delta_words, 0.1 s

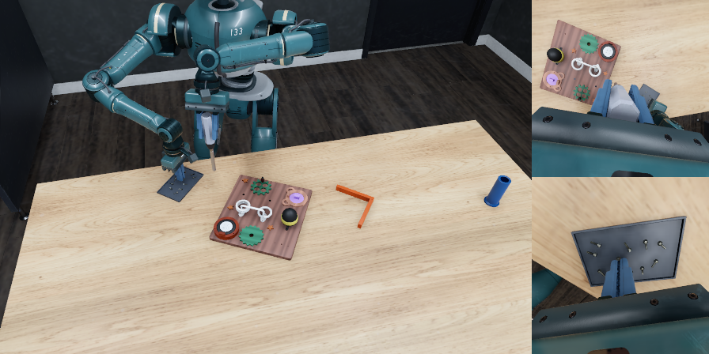R -308 1024 1005, 0 100 0, -37 0 -93, 2. L -167 730 882, -5 94 -34, -99 1 15, 28. Base. Camera 1044, 0 72 70, 100 1 0

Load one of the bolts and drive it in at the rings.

R right 7 up 17 near 6 tipnear 1 ccw 1 tipright 5 close 2 L right 1 up 1 tipaway 0 close 27 B500500500
